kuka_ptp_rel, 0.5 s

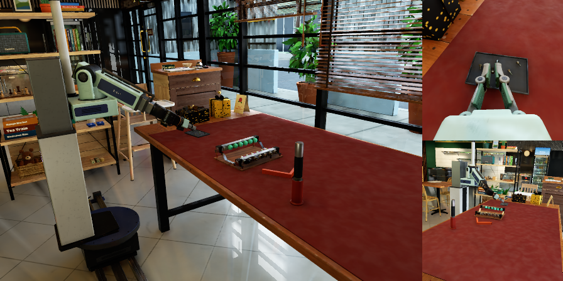R joints 31 59 17 16 78 -44 75, 596 -142 44, 81 31 -50, 36 -93 1, 9. Torso joints 685. Base. Camera -262 -1909 593, 46 83 -31, 87 -50 -4

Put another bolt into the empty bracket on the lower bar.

PTP_REL {A1 7.05, A2 11.06, A3 3.0, A4 3.0, A5 -21.16, A6 -8.24, A7 5.56}
GRIP(8.4)
